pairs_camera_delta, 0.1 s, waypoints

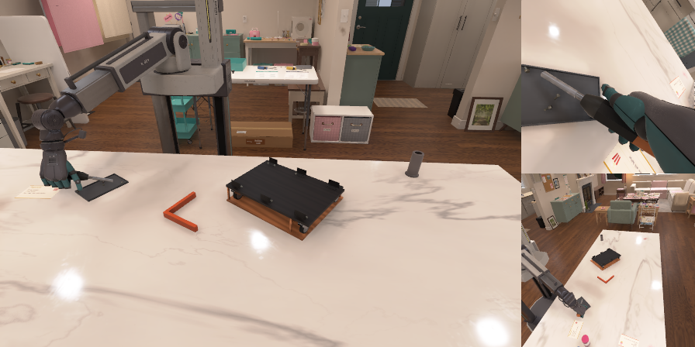R -669 40 1002, -15 62 77, 21 78 -59, 0, tips 65 96 79, 21 41 86, 5 33 78, -11 31 73, -28 39 72. Base. Camera 573, -1 -86 -52

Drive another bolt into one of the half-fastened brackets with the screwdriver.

position x=+0 y=-1 z=-1 rotation rx=-0.1 ry=+0.1 rz=-0.1 thumb thumb_x=-1 thumb_y=+0 thumb_z=+1 index index_x=+0 index_y=-2 index_z=-6 middle middle_x=+0 middle_y=+0 middle_z=-6 ring ring_x=+0 ring_y=+0 ring_z=-5 little little_x=+0 little_y=-1 little_z=-2 | base forward=-1 left=+1 turn_left=+0.0
